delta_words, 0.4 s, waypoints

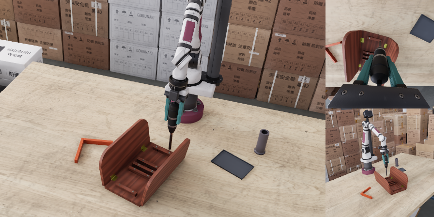R 106 993 1294, -5 99 -11, 92 0 -38, 37. Camera 1195, 4 59 81, 100 -7 0

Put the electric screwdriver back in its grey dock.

R right 25 up 20 away 21 close 10
